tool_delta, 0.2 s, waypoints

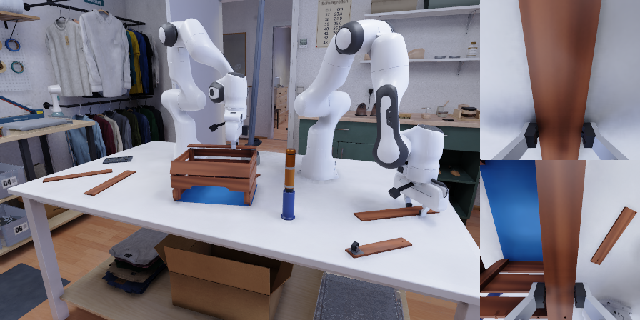R -24 286 1158, -4 100 0, 16 0 99, 31. L 602 455 897, 0 100 0, -18 0 98, 49. Camera 468, 0 29 96, 100 1 0

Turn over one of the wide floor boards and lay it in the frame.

R500500504501499500490 L500500499500500499490
